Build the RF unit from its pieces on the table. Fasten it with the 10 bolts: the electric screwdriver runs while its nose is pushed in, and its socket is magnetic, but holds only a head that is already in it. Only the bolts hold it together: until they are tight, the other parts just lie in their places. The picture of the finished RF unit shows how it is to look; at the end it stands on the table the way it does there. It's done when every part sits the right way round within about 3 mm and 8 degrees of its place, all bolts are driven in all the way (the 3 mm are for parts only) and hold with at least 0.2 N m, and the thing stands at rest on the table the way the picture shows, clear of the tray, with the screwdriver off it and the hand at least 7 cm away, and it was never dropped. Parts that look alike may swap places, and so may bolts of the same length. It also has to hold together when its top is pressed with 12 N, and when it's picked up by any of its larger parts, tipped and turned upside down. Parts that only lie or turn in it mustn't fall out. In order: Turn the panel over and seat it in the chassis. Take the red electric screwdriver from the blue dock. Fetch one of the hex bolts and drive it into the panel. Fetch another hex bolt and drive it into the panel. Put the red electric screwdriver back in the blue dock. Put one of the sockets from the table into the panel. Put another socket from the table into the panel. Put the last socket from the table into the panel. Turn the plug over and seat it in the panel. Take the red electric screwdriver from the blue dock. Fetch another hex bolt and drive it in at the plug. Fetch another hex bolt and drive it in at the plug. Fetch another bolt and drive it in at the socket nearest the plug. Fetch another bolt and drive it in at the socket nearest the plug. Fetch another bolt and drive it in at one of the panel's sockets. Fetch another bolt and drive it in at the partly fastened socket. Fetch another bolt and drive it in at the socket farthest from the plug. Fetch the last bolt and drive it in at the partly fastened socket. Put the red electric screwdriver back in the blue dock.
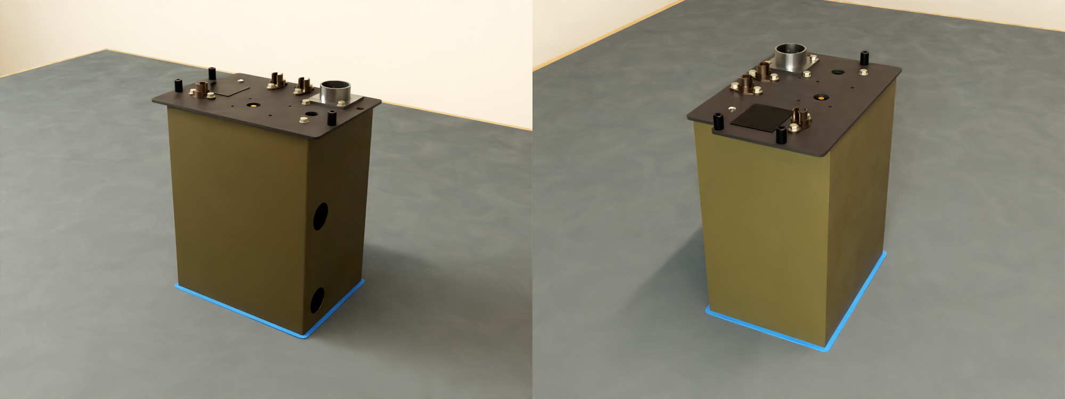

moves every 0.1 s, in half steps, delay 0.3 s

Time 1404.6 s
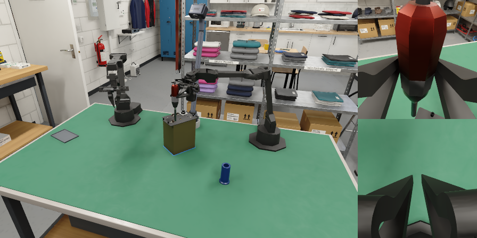C527 R417629537503595470401498484009 L497603502448532421416495554033

L621480401494462508500
L622482405494464508500
L624486410494464511500
L622488411494466514500
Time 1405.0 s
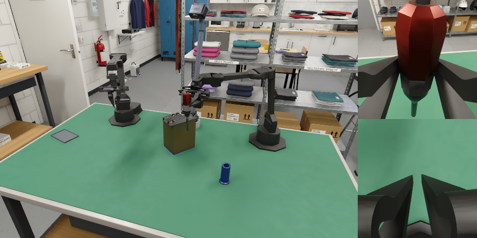C527 R417629537503595470401498484009 L512608485465533412407499537033

L621490412492468515500
L619490417491470514500
L615490424491470511500
L607490433490472510500
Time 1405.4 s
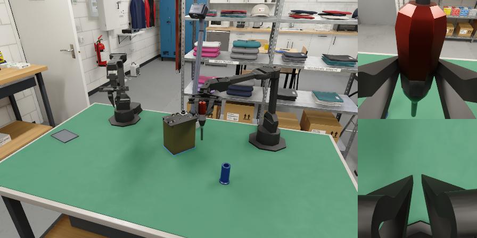C527 R417629537503595470401498484009 L529612471482533407402497518033

L597492446491476508500
L577504459491482505500
L552520471493488501500
L529526484
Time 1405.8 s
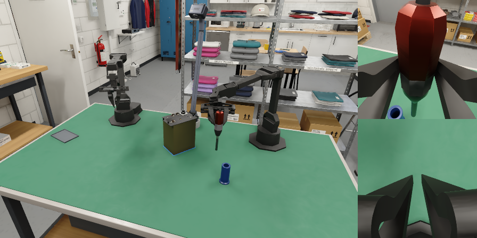C527 R417629537503595470401498484009 L545617459497531405400494501033

L512524492
L504516496
L502502496
hold
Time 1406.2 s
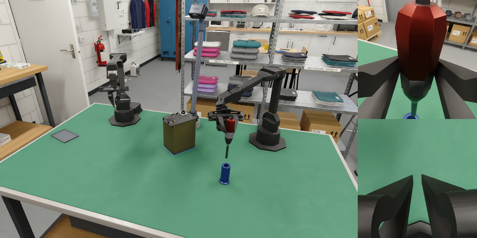C527 R417629537503595470401498484009 L555623453505530405400493493033

L502484496496500501500
hold
hold
hold
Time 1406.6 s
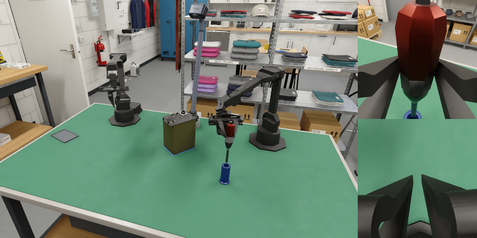C527 R417629537503595470401498484009 L555627453505530405400494493033

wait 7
L500488497
L499502499
L496520501494502503500
L496538501
L494548503
L494554503494502500500
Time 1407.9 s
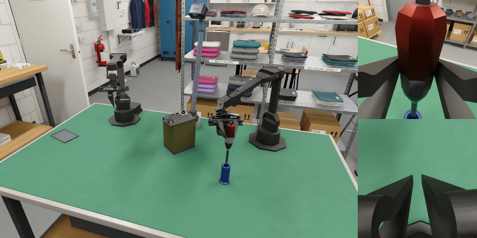C527 R417629537503595470401498484009 L555628453505530405400494492033

L496556501
L496554501
L497550500
L497540500
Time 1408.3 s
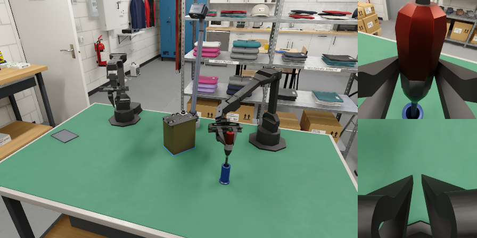C527 R417629537503595470401498484009 L555637453506530405401493492033

L497530500496502498500
L497516500
L496506498
hold
